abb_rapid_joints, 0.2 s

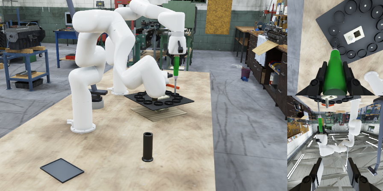R joints -25 17 -13 112 58 127 39, 428 -347 321, -17 99 0, -99 -17 0, 52. L joints 19 0 11 105 -1 74 -43, 480 94 297, 1 0 -100, -95 -30 -1, 34. Camera 630 -1581 596, -19 94 -29, 98 21 2
T_ROB_R: MoveAbsJ [-24.7,17.3,-13.3,111.6,58.1,127.1,39.0], vmax, fine, tool0;
T_ROB_R: g_MoveTo 52.4;
T_ROB_L: MoveAbsJ [18.9,0.4,10.8,105.2,-0.6,74.2,-42.7], vmax, fine, tool0;
T_ROB_L: g_MoveTo 33.8;

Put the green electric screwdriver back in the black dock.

T_ROB_L: MoveAbsJ [18.8,0.8,10.8,100.9,-0.7,78.2,-42.8], vmax, fine, tool0;
T_ROB_L: g_MoveTo 0.0;
